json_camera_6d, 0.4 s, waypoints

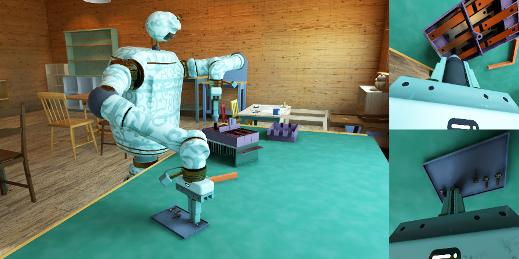R 0 249 804, 2 97 23, -64 -17 75, 4. L 98 -78 1335, 0 97 24, -6 23 -97, 37. Base. Camera 445, -1 -97 -23
{"right": {"position": [0.000, 0.249, 0.804], "rotation": [-0.769, 0.159, -0.619, -0.639, -0.168, 0.750], "gripper": 0.004}, "left": {"position": [0.098, -0.078, 1.335], "rotation": [0.998, 0.015, -0.063, -0.065, 0.235, -0.970], "gripper": 0.037}, "base": [0.000, 0.000, 0.000]}

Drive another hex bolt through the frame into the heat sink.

{"right": {"position": [0.001, 0.249, 0.804], "rotation": [-0.769, 0.159, -0.619, -0.639, -0.168, 0.750], "gripper": 0.000}, "left": {"position": [0.099, -0.073, 1.336], "rotation": [0.998, 0.010, -0.063, -0.063, 0.231, -0.971], "gripper": 0.027}, "base": [0.000, 0.000, 0.000]}
